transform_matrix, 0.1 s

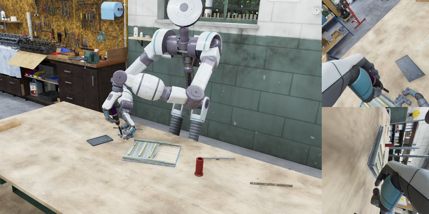R 653 -91 800, 81 -3 -58, 3 100 -1, 0, tips 24 44 133, 27 73 135, 8 54 92. L 737 -65 971, -33 9 -94, -92 20 34, 23, tips 22 -30 152, 34 -74 154, 9 -75 155. Base. Camera 1916 1053 1608, -78 -53 -33, -56 82 3
right matrix: -0.585 0.034 0.811 0.653 0.012 0.999 -0.033 -0.091 -0.811 -0.010 -0.585 0.800; gripper: 0.000; thumb: 0.024 0.044 0.133; index: 0.027 0.073 0.135; middle: 0.008 0.054 0.092
left matrix: -0.216 -0.918 -0.331 0.737 -0.976 0.196 0.094 -0.065 -0.021 0.344 -0.939 0.971; gripper: 0.023; thumb: 0.022 -0.030 0.152; index: 0.034 -0.074 0.154; middle: 0.009 -0.075 0.155
base: 0.000 0.000 0.000

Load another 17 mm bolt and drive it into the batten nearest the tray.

right matrix: -0.625 -0.126 0.770 0.654 -0.141 0.989 0.047 -0.098 -0.768 -0.079 -0.636 0.802; index: 0.027 0.072 0.135; middle: 0.008 0.055 0.093
left matrix: -0.214 -0.947 -0.239 0.731 -0.977 0.204 0.066 -0.033 -0.014 0.248 -0.969 0.973; gripper: 0.008; thumb: 0.025 -0.066 0.139; index: 0.030 -0.058 0.148; middle: 0.007 -0.055 0.145
